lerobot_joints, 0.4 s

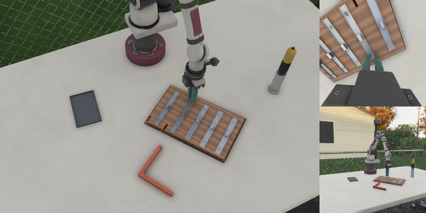R joints -9 32 124 -7 28 90, 322 51 43, 0 0 -100, -100 -3 0, 12. Camera 942 -367 1071, -51 23 -83, 42 91 0
{"j1.pos": -8.9, "j2.pos": 31.8, "j3.pos": 124.0, "j4.pos": -6.7, "j5.pos": 27.9, "j6.pos": 90.2, "grip.pos": 15}

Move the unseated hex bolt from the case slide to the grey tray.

{"j1.pos": -8.6, "j2.pos": 33.3, "j3.pos": 123.5, "j4.pos": -6.9, "j5.pos": 27.4, "j6.pos": 88.3, "grip.pos": 15}
